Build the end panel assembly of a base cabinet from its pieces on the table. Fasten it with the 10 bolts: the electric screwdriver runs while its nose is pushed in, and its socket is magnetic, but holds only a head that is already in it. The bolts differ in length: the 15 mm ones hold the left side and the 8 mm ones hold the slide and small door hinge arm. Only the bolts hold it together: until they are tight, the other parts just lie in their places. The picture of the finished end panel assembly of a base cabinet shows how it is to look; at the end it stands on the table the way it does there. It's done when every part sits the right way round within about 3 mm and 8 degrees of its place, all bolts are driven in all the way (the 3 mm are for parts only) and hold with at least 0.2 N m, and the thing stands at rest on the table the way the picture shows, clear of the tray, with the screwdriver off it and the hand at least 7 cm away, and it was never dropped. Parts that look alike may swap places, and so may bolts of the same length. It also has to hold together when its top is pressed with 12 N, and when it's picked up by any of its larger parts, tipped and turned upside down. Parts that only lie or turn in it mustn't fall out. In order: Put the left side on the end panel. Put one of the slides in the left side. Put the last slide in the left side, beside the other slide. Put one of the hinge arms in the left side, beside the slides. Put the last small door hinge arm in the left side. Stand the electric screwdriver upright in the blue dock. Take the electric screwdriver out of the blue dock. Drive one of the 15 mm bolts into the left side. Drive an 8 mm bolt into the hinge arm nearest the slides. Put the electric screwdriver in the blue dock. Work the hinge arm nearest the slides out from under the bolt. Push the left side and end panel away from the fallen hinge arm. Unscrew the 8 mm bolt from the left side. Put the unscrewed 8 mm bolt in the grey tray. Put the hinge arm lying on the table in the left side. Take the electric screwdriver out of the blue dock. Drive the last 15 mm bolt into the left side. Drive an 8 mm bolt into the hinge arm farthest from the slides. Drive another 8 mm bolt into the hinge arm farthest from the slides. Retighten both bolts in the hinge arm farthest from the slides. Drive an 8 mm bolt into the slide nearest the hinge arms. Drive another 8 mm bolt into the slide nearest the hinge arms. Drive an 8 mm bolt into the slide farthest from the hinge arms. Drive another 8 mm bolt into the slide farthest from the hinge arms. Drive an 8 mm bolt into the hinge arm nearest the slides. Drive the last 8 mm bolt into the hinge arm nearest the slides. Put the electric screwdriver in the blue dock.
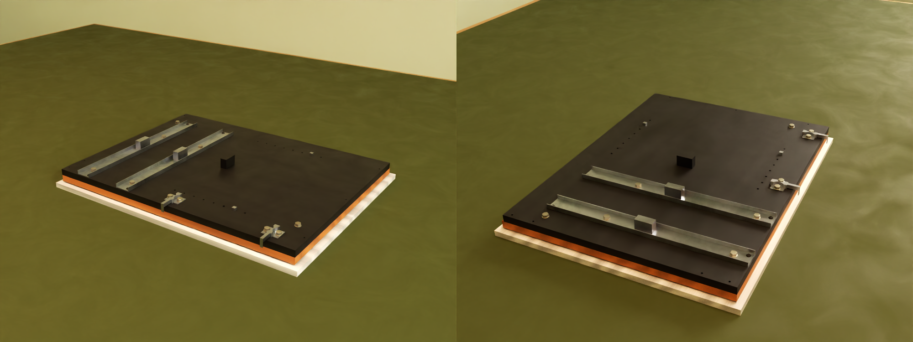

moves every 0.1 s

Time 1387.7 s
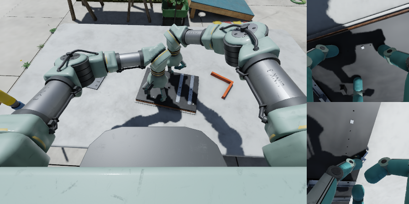C559 R528640385508599514551484585010t500500646i517510608m483510609e562554324 L506641347501600500400501501074t500545647i538478646m460477646e441574320 E500559

hold
Rt500499500 Li503499500
hold
hold
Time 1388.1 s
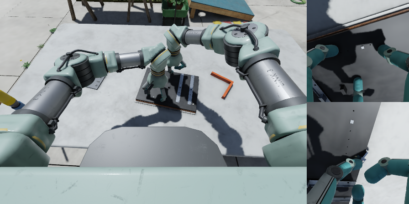C559 R528640385508599514550484585010t500500646i517510608m483510609e562554324 L506641347501600499400501501075t500545647i539478646m460477646e441574320 E500559

hold
hold
Li502499501
hold
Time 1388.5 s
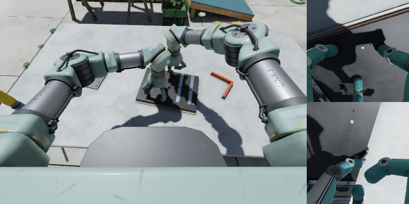C559 R528640385508599514551484585010t500500646i517510608m483510609e562554324 L506641347501600500400501501075t500545647i539477646m460477646e441574320 E500559

Lm499499501
Rt500500501
hold
Li502499501m500499500
